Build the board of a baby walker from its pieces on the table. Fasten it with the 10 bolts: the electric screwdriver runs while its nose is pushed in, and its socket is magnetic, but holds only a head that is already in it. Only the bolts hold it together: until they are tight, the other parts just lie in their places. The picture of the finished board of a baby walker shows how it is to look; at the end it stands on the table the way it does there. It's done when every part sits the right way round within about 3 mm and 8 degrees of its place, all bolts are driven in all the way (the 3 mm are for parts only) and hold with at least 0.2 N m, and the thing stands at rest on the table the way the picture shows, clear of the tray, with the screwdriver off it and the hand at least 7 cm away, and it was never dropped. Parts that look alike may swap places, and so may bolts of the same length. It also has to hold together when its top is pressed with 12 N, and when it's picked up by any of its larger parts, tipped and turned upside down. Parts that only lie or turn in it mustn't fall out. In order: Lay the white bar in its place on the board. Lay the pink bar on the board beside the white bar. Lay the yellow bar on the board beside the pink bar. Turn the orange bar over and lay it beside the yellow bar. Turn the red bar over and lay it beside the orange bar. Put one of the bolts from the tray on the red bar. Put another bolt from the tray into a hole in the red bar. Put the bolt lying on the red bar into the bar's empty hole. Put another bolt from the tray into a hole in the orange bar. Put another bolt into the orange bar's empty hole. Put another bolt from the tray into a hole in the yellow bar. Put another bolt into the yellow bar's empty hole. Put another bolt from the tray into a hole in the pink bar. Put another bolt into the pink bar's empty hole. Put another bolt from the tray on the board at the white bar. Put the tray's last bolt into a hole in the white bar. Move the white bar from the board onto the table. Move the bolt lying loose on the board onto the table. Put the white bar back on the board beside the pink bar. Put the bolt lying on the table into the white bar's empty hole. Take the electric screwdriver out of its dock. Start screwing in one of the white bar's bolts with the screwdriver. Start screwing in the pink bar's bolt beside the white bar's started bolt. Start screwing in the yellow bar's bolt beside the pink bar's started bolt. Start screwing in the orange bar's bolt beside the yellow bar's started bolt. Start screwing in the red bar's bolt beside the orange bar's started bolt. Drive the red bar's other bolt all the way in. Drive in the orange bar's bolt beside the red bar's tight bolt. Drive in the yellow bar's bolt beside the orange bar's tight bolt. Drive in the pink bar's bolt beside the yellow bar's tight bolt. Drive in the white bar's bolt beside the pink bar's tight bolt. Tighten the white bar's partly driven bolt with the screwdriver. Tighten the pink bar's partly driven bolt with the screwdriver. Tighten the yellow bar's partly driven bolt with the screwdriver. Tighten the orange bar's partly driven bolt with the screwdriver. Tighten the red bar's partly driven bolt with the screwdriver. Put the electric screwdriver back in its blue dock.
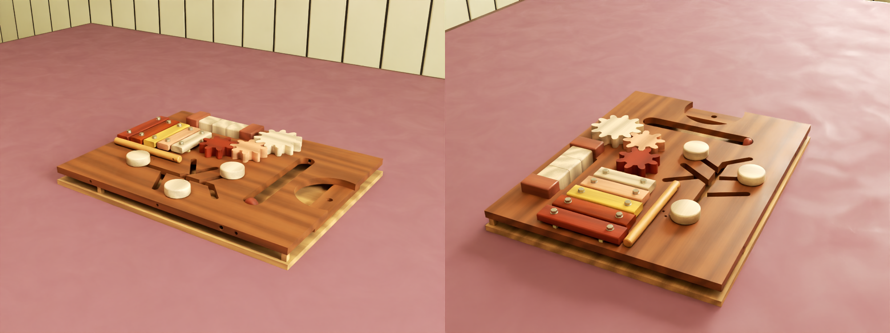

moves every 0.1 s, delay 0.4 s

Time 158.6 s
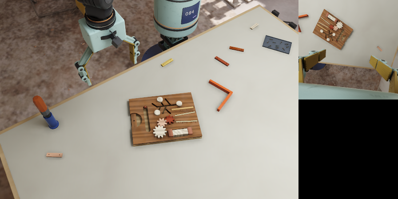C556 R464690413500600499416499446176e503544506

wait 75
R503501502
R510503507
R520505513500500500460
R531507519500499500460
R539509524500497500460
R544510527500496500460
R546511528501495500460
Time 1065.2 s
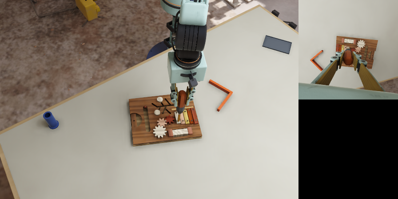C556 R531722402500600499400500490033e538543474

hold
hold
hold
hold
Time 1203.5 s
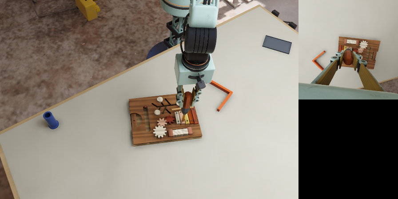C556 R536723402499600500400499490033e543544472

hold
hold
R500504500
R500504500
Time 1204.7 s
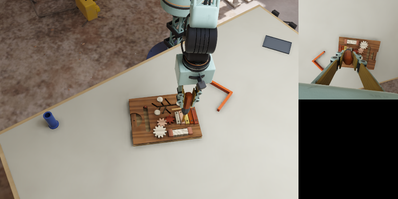C556 R537723402499600500401499490033e543545472

R500501501
R499500501
R499499501
hold
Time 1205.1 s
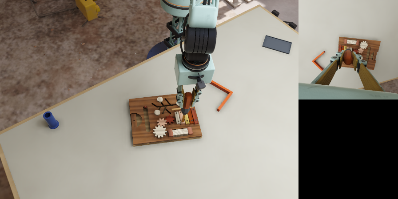C556 R537723402499600500400499490033e543544472

hold
hold
hold
hold
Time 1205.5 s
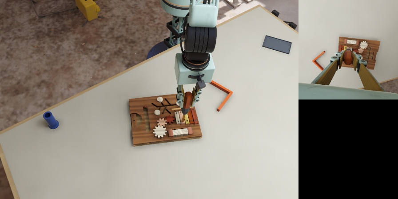C556 R537722402499600500400499490033e543544473

R501499500
hold
hold
R500499500
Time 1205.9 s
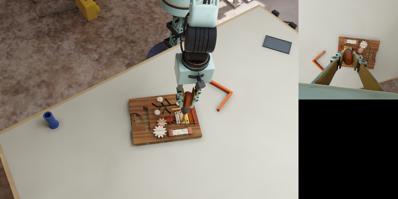C556 R536722402498600500400498490033e543544473

hold
hold
hold
hold
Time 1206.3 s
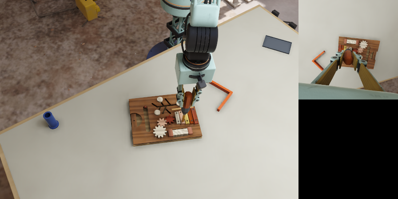C556 R537722402498600500401498490033e543544473

hold
hold
hold
hold
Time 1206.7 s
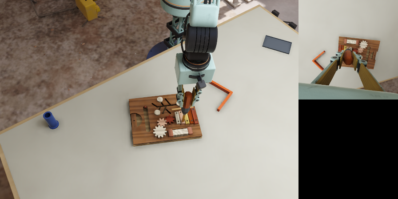C556 R537722402498600500401498490033e543544473

hold
hold
hold
hold
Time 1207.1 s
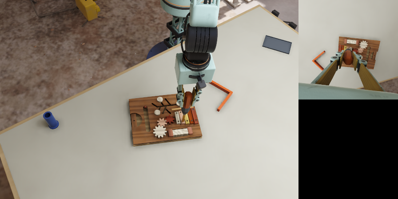C556 R537722402498600500401498490033e543544473

hold
hold
hold
hold
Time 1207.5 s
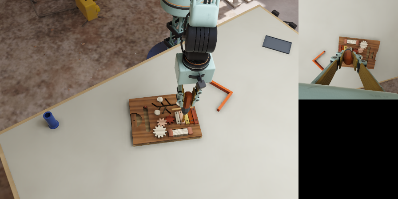C556 R537722402499600500401499490033e543544473

hold
hold
hold
hold
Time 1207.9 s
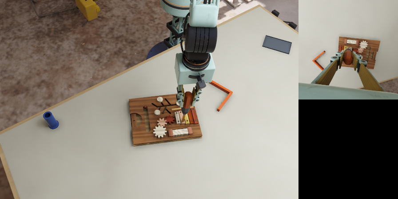C556 R537722402499600500400499490033e543544473

hold
hold
hold
hold
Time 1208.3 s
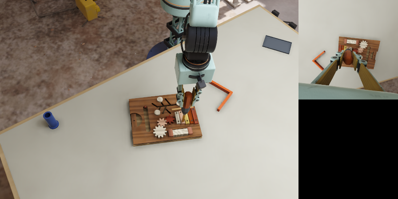C556 R537722402499600500400499490033e543544473

R500502500
R499500500
R500500500
R500501500
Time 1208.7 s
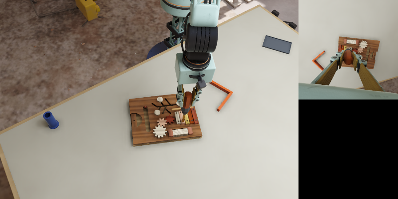C556 R537722402498600500401498490033e543544473

R501501500
hold
R500500501
hold
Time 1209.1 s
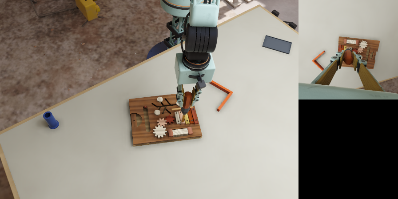C556 R536722402498600500400498490033e543544473

hold
hold
hold
hold
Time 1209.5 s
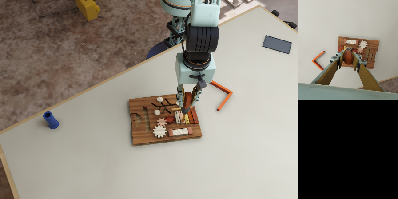C556 R536722402498600500401498490033e544544473

hold
hold
hold
hold
